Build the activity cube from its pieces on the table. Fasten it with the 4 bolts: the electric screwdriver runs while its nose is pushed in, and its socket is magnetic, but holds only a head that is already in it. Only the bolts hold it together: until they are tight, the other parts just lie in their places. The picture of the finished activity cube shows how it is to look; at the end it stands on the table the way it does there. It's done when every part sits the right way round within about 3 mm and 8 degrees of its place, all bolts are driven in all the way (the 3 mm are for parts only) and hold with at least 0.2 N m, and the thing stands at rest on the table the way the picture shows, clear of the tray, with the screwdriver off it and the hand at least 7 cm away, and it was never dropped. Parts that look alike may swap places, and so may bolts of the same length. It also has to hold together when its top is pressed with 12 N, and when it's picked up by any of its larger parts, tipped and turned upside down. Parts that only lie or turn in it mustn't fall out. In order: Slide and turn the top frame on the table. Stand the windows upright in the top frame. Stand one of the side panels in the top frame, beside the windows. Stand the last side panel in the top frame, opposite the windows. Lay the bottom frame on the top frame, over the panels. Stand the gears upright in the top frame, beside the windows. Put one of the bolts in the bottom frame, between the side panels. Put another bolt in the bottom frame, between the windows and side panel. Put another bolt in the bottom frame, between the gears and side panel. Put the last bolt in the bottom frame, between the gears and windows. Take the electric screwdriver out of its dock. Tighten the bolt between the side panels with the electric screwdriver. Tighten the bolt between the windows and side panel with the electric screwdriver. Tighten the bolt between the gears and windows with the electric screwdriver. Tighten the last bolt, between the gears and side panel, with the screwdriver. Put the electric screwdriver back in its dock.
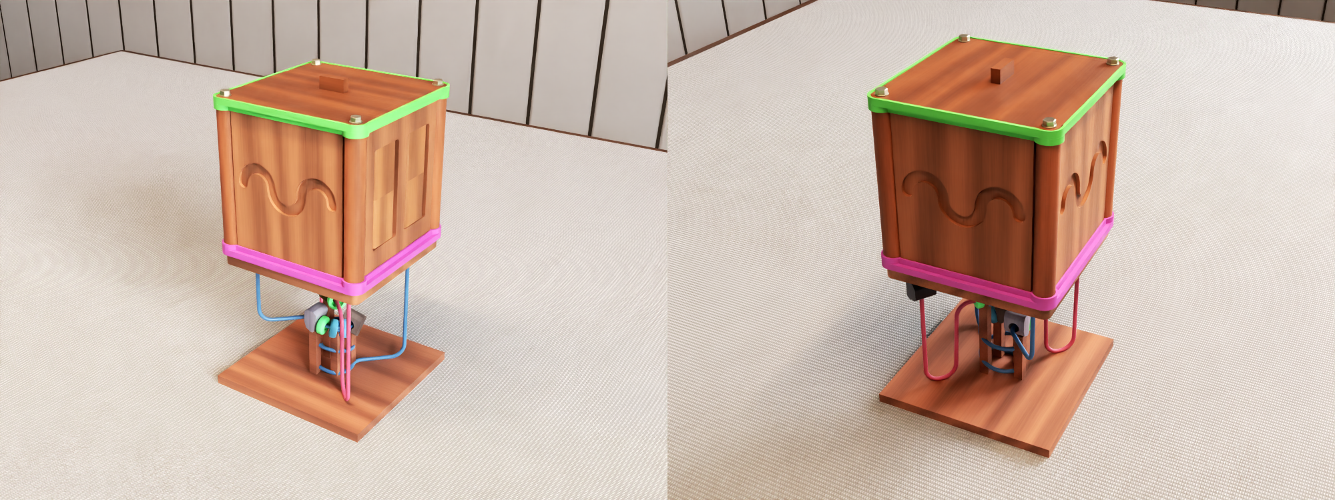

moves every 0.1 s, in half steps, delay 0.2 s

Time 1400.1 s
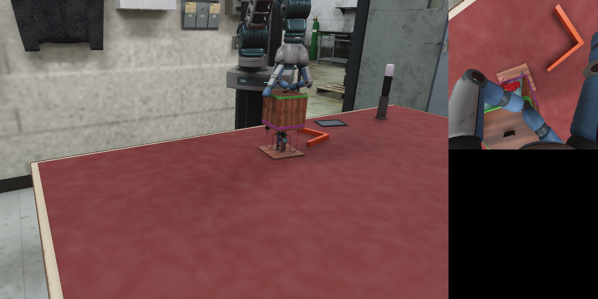C521 R560557531500600500572500431005t500488627i624500638m500512628r376500638e546466597

hold
Rt500501500
hold
hold
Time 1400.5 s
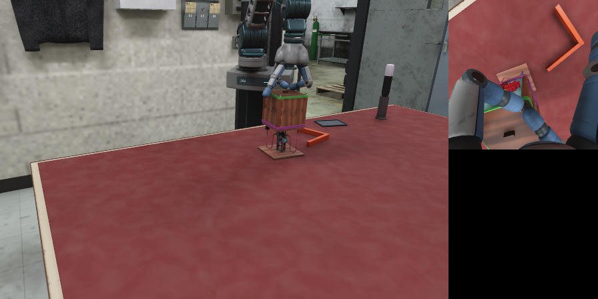C521 R560557531500600500572500431005t500487627i624500638m500512628r376500638e546466597

hold
hold
hold
hold
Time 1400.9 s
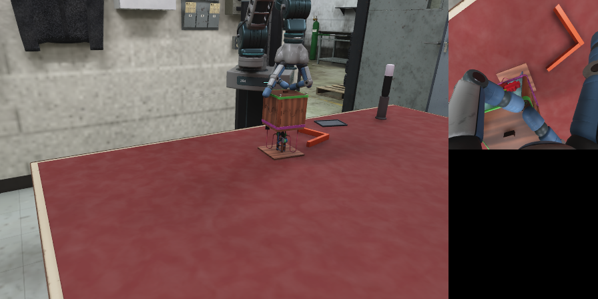C521 R560557531500600500572500431005t500488627i624500638m500512628r376500638e546466597

hold
hold
hold
hold
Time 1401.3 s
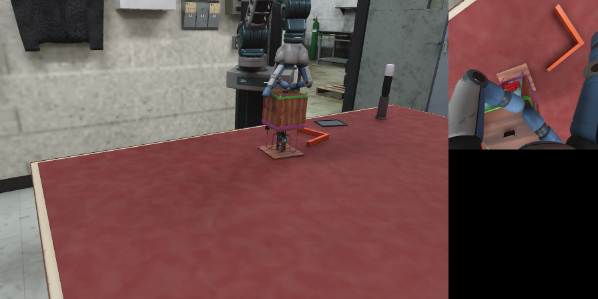C521 R560557531500600500572500431005t500488627i624500638m500512628r376500638e546466597

hold
hold
hold
hold
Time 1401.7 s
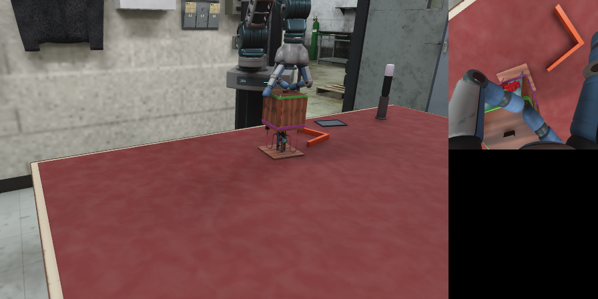C521 R560557531500600500572500431005t500488627i624500638m500512628r376500638e546466597

hold
hold
Rt500505500m500495500
hold
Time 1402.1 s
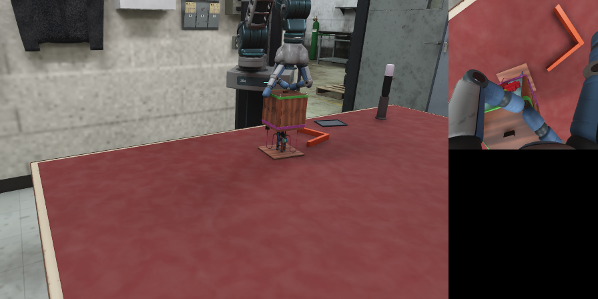C521 R560557531500600500572500431005t500488627i624500638m500512628r376500638e546466597

Rt500505500m500495500
Rt500501500i499500501m500499500r501500501
Ri498500502m500499499r502500502
R500502500
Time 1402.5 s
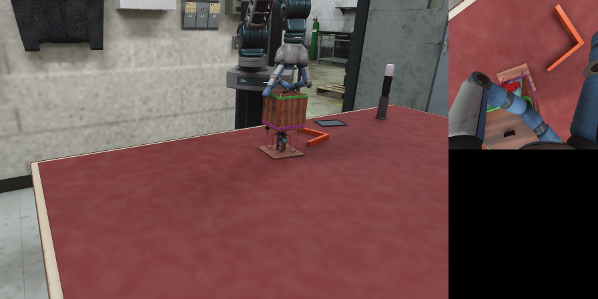C521 R560557531500600500572500431000t500492627i624500638m500508628r376500638e546466597

Ri498500502r502500502
Rt500501500i498500502r502500502
hold
hold
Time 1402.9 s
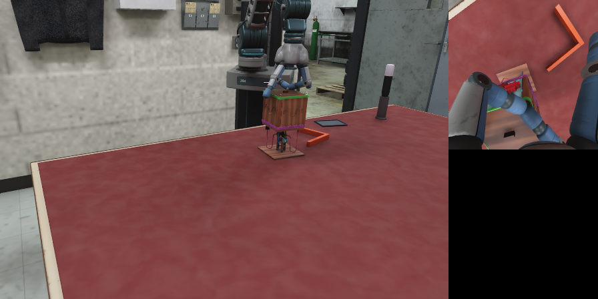C521 R560557531500600500572500431000t500493627i622500640m500507627r378500640e546466597

hold
hold
hold
hold
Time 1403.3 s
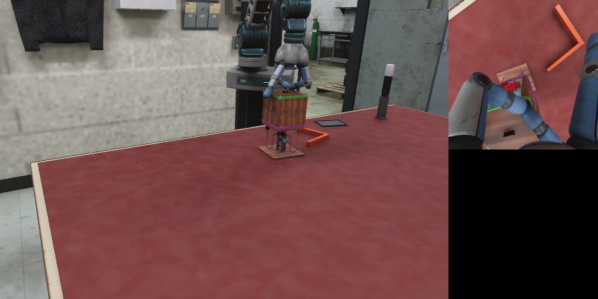C521 R560557531500600500572500431000t500493628i620500641m500508627r379500641e546466597

R498500499
R498500496
R496502495
R493500495
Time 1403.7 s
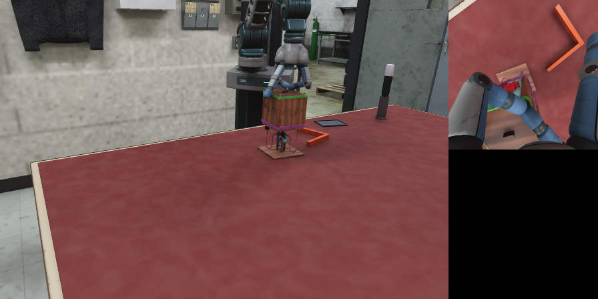C521 R560557531500600500572500431000t500493628i620500641m500508627r379500641e546466597

R492502494
R492502494
R493500493
R493500493
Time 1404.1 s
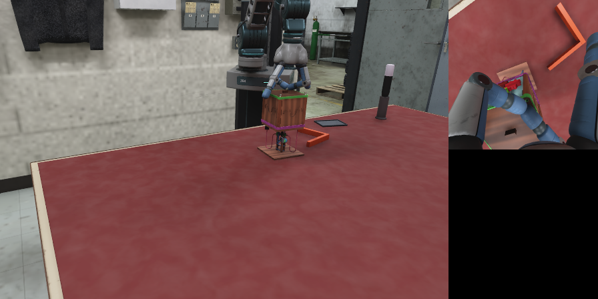C521 R559557530500600500572500431000t500493628i620500641m500508627r379500641e545467596

R491500491
R493500493
R493500493
R493500493
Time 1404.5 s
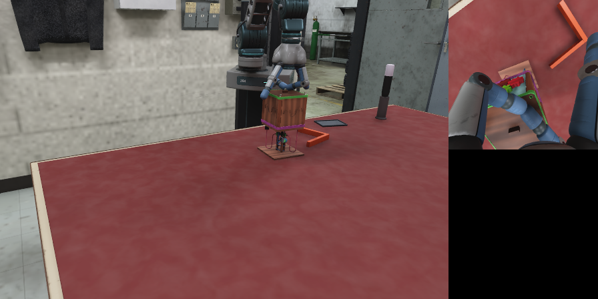C521 R558557528500600500572500431000t500493628i620500641m500508627r379500641e545468595

R495500494
R495502497
hold
R498500499
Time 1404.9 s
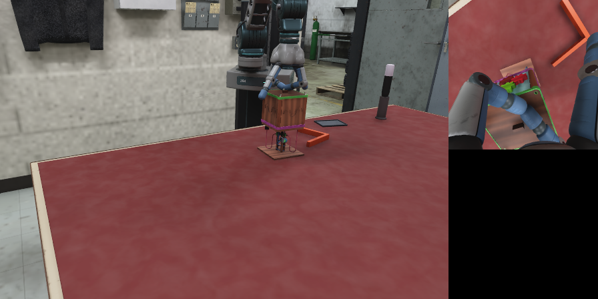C521 R556557526500600500572500431000t500493628i620500641m500508627r379500641e544469594

hold
hold
hold
hold
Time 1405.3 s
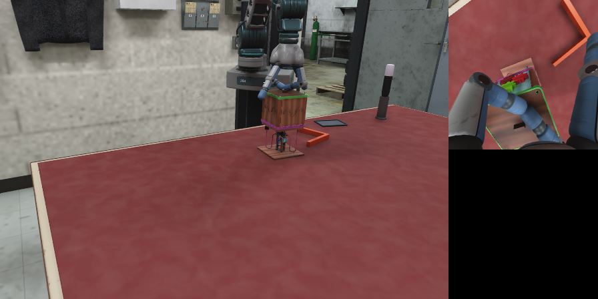C521 R556557526500600500572500431000t500494628i620500641m500508627r379500641e544469594

hold
Rt500501499
hold
hold
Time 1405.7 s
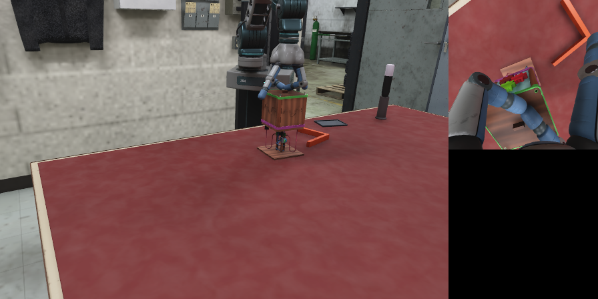C521 R556557526500600500572500431000t500493628i620500641m500508627r379500641e544469594

hold
hold
hold
hold
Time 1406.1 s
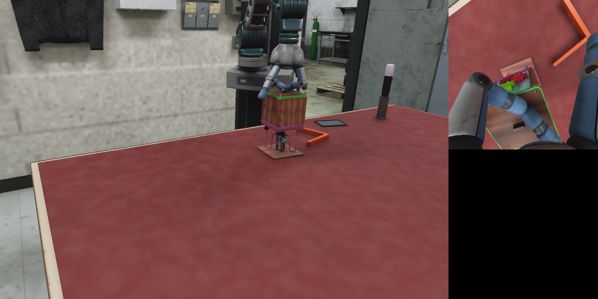C521 R556557526500600500572500431000t500493627i620500641m500508627r379500641e544469594

hold
hold
hold
hold
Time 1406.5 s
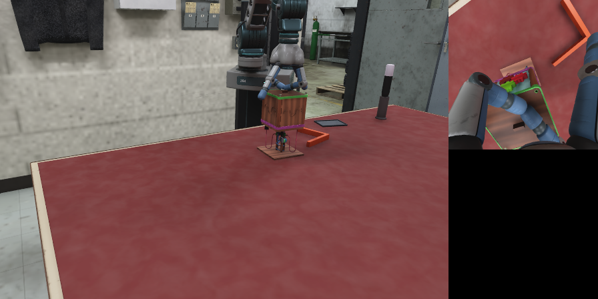C521 R556557526500600500572500431000t500493627i620500641m500508627r379500641e544469594

hold
hold
hold
hold
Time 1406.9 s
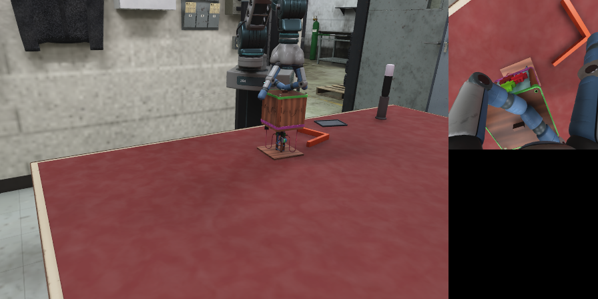C521 R556557526500600500572500431000t500493627i620500641m500508627r379500641e544469594

hold
hold
hold
hold
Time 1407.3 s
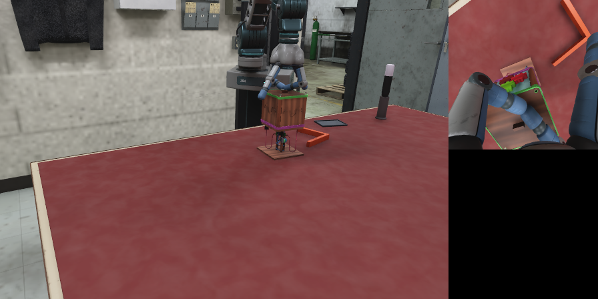C521 R556557526500600500572500431000t500493627i620500641m500508627r379500641e544469594

hold
hold
hold
hold
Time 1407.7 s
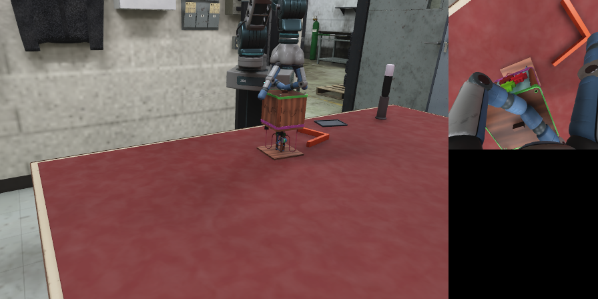C521 R556557526500600500572500431000t500493627i620500641m500508627r379500641e544469594

hold
hold
hold
hold
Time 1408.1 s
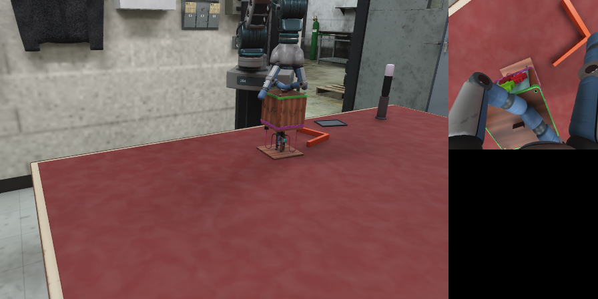C521 R556557526500600500572500431000t500493627i620500641m500508627r379500641e544469594

hold
hold
hold
hold
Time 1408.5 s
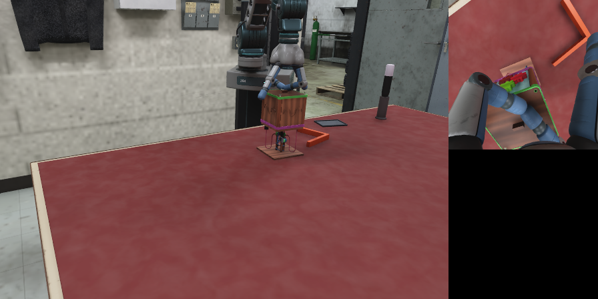C521 R556557526500600500572500431000t500493628i620500641m500508627r379500641e544469594

hold
Rt500501499m500498499r501500501
Rt500502498i496500503m500496497r505500504
Ri493500505r507500505
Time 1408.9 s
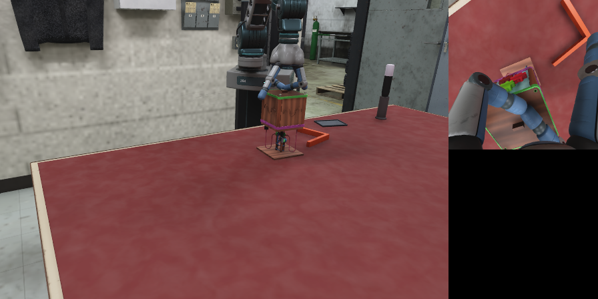C521 R556557526500600500572500431000t500493627i620500641m500508627r379500641e544469594

Ri493500505r507500505
Ri493500505r507500505
Ri493500505r507500505
R500498500i493500505r507500505
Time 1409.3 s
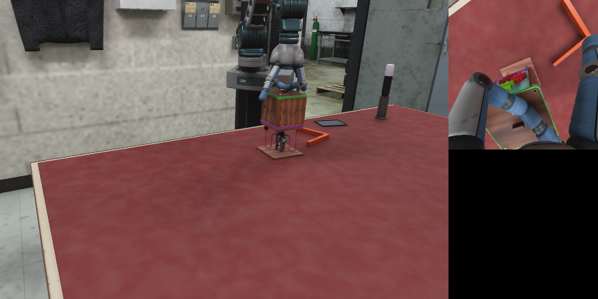C521 R556557526500600500572500431000t500494627i615500645m500506626r386500646e544469594

R500496500i493500504r507500504
R500496500t500502499i493500504m500497498r506500504
Ri493500504r505500503
Ri493500504r504500502
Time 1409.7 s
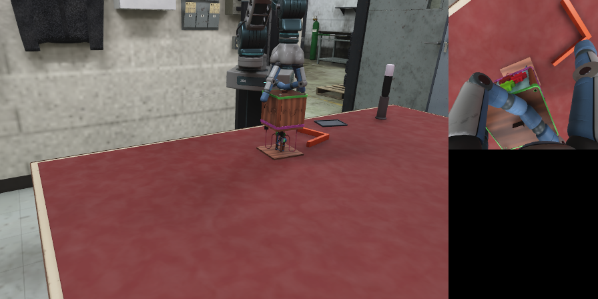C521 R556557526500600500572500431000t500494627i607500651m500506626r394500652e544469594

Rr501500500
Ri497500501
Ri499500500r502500501
Rr503500501
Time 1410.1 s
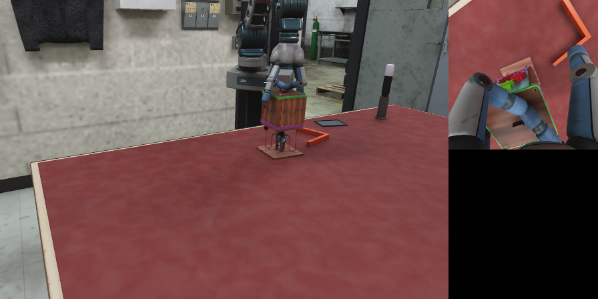C521 R556557526500600500572500431000t500494627i599500655m500506627r399500655e544469594

hold
Ri501500500
hold
hold
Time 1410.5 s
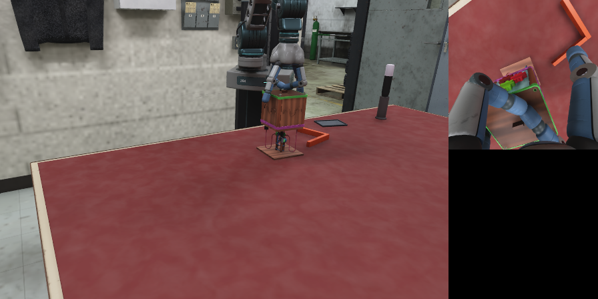C521 R556557526500600500572500431000t500494627i598500656m500506627r401500655e544469594

hold
hold
hold
Ri500500499r499500500
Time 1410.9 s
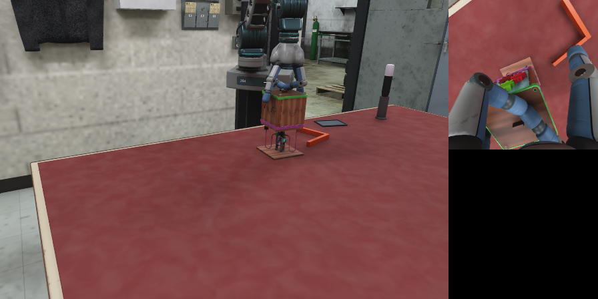C521 R556557526500600500572500431000t500494627i599500656m500506627r402500655e544469594

hold
Ri501500499
hold
hold
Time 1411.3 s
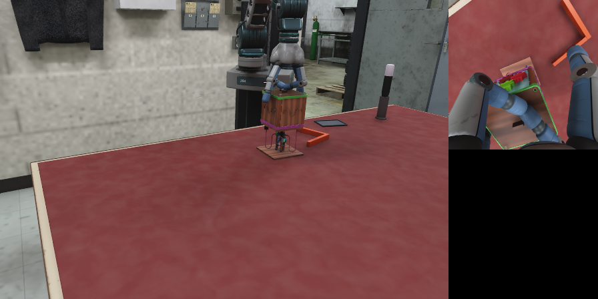C521 R556557526500600500572500431000t500494627i598500655m500506627r401500655e544469594

hold
hold
Rr499500499
Ri501500500
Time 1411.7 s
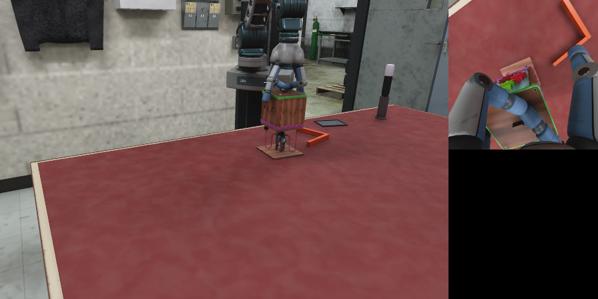C521 R556557526500600500572500431000t500494627i599500655m500506627r401500655e544469594

hold
hold
hold
hold
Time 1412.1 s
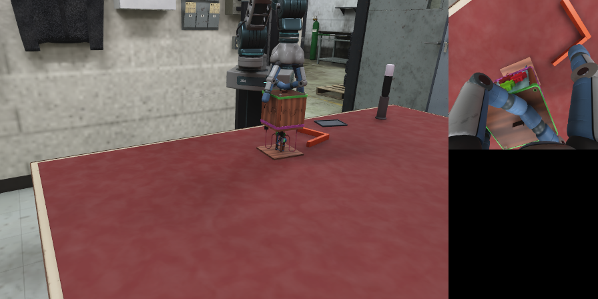C521 R556557526500600500572500431000t500494627i600500654m500506627r400500654e544469594

hold
hold
hold
hold
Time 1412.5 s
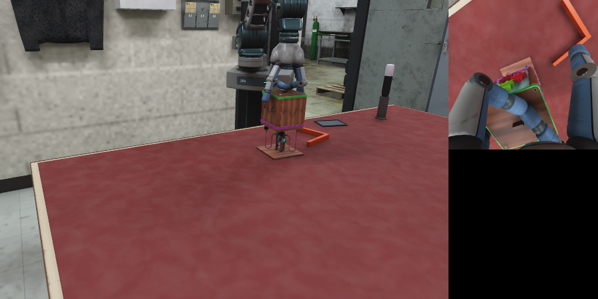C521 R556557526500600500572500431000t500494627i601500654m500506627r400500654e544469594

hold
hold
hold
hold
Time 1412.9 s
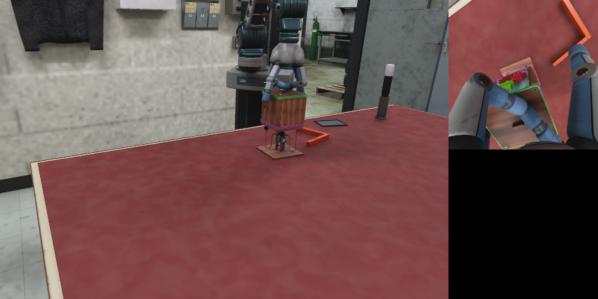C521 R556557526500600500572500431000t500494627i601500654m500506627r400500654e544469594

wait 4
R500496500
R500494500
R498490499
R500486497
R499484492
R496484488
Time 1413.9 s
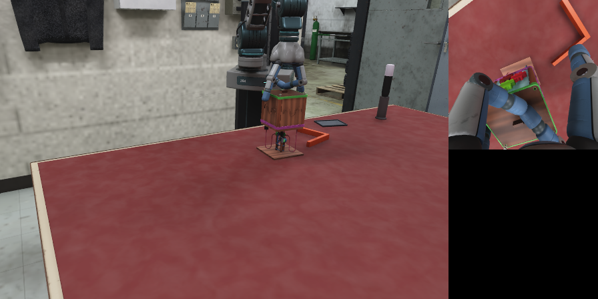C521 R556556526500600500572500431000t500494627i601500654m500506627r400500654e544469594

R493484485
R493484485
R495488487
R498492489
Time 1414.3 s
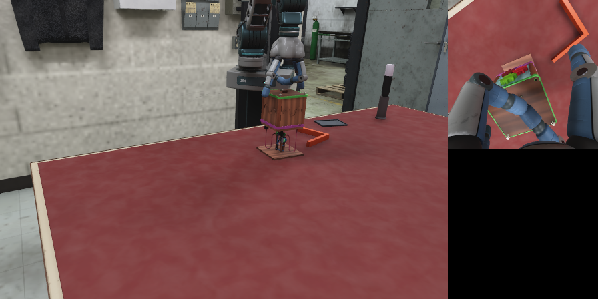C521 R555552524500600500572500431000t500494627i601500654m500506627r400500654e544469593

R499494494
hold
hold
hold
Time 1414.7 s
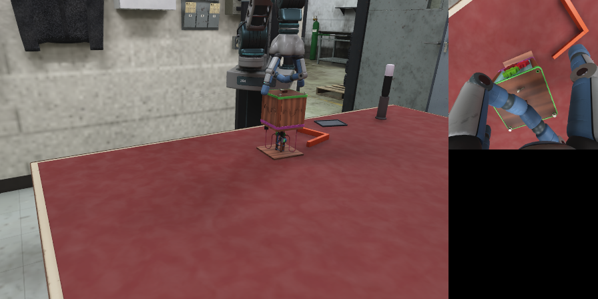C521 R554550521500600500572500431000t500494627i601500654m500506627r400500654e544471592

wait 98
R500502500t500501499i502500499m500498498r498500499
R499504502t500497499i511500493m500502499r489500494
R499506504t500493500i515500491m500507500r482500489
R501506506t500492501i514500490m500508501
R501508506i514500489r487500490
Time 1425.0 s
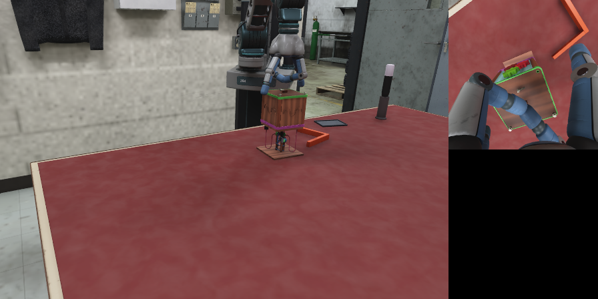C521 R554550522500600500572500431000t500493627i604500653m500506626r397500653e544470592

R500510507i510500492r492500493
R500510507r494500495
R500508507
R499508504499498502500i501500499
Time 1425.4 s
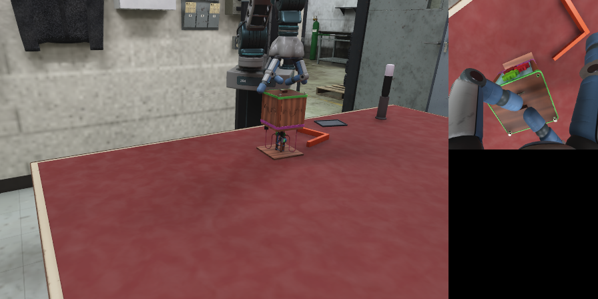C521 R554552523500600500572500431009t500486628i621500640m500514627r379500641e544470592

R499510504
R499510504500500500500
R499512502
R499512502
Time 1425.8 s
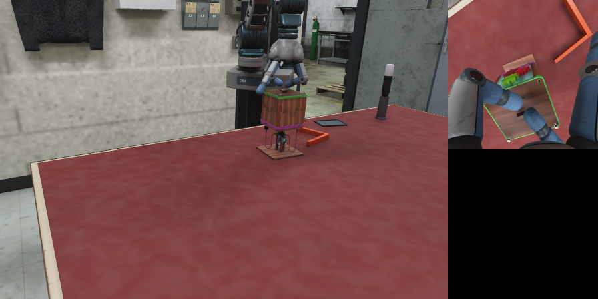C521 R554554524499600499573500431010t500485628i624500638m500514628r376500638e544469593

R500510500
R500506500
R500504500
R500504500
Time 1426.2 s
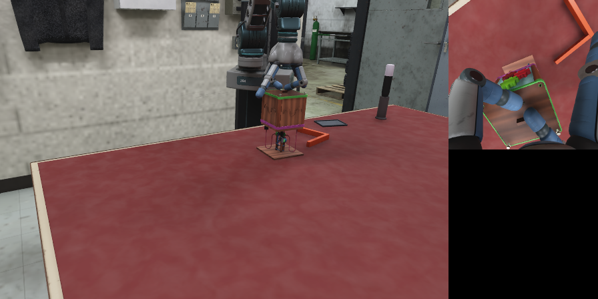C521 R554557524500600500572500431010t500485628i624500638m500514628r376500638e544470593

hold
hold
hold
hold
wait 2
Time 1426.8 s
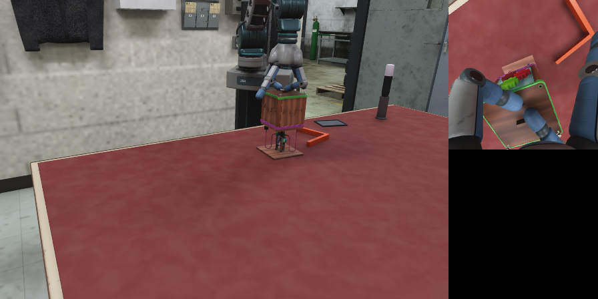C521 R554557524500600499572500431010t500486627i624500638m500514627r376500638e544470593

hold
hold
hold
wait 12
Rt500499500
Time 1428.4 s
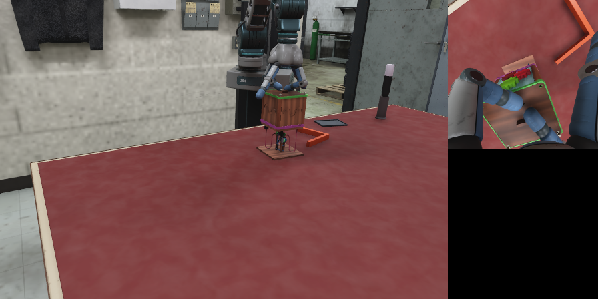C521 R554557524500600499572500431010t500485627i624500638m500514627r376500638e544470593

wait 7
Rt500501500
hold
Rm500501500
hold
hold
hold
hold
Rt500505500m500495500
hold
Rt500505500m500495500
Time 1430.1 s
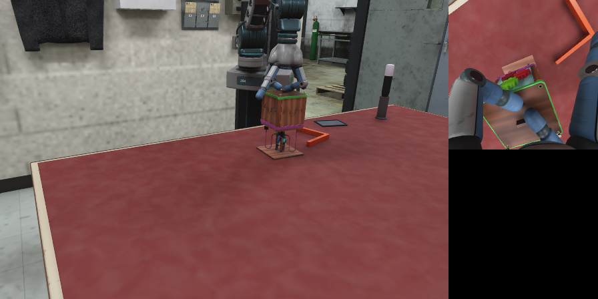C521 R554557524500600499572500431010t500486627i624500638m500515627r376500638e544470592

Rt500505500m500495500
Rm500495500
Rt500500499i499500501m500499500
Rt500500499m500499499r501500501
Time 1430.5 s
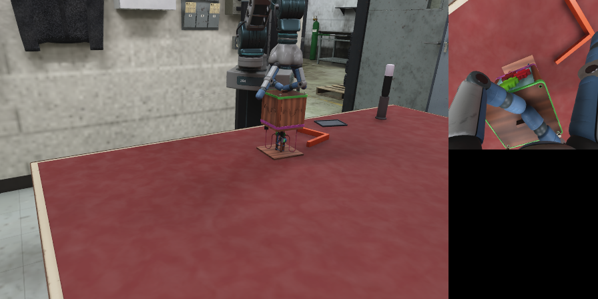C521 R554557524500600499572500431000t500491627i624500638m500510627r376500638e544470592

Rt500501500i498500502
Rr502500501
Rr501500501
Rr502500502
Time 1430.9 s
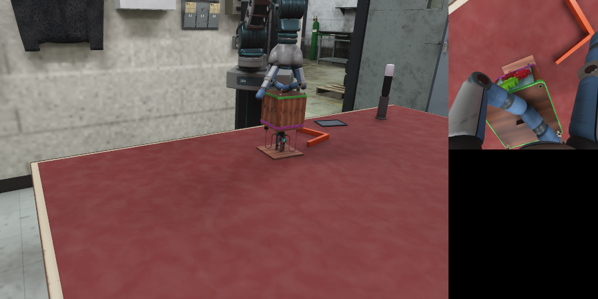C521 R554557524500600499572500431000t500493627i623500639m500508627r377500639e544470592

hold
hold
Rr499500499
Rr499500499
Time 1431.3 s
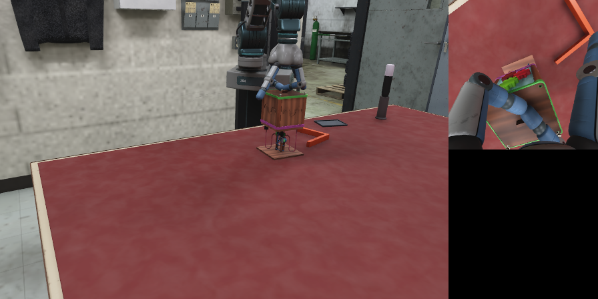C521 R554557524500600499572500431000t500494628i622500640m500508627r379500641e544470593

hold
hold
Rr501500501
Rr502500501
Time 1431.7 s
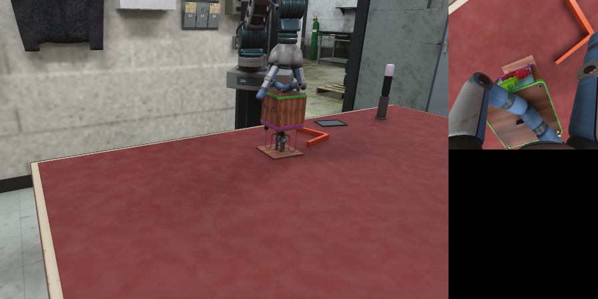C521 R554557524500600499572500431000t500494628i622500640m500508627r378500640e544470593

hold
hold
hold
hold
hold
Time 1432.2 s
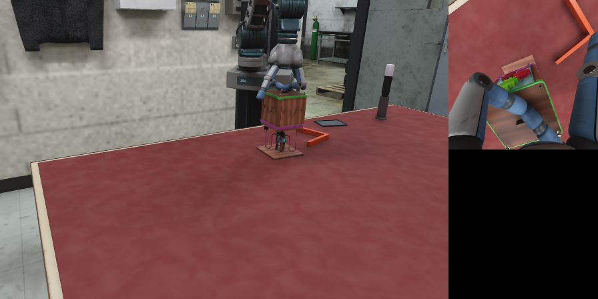C521 R554557524500600499572500431000t500494628i622500640m500508627r380500641e544470592

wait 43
R500502500
hold
hold
hold
hold
hold
hold
hold
hold
hold
hold
hold
hold
hold
hold
hold
hold
hold
hold
hold
hold
hold
hold
hold
hold
hold
hold
hold
hold
hold
hold
hold
hold
hold
hold
hold
hold
Rr499500500
Rt500502498i498500501m500497498r500500501
Ri495500504r505500504
Ri493500505m500496497r507500505
Ri493500505r507500505
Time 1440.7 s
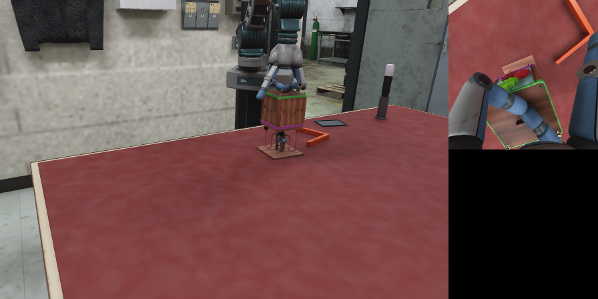C521 R554557524500600499572500431000t500494627i621500640m500508627r379500641e544470592

Ri493500505r507500505
Ri493500505r507500505
Ri493500505r507500505
Ri493500504r507500504
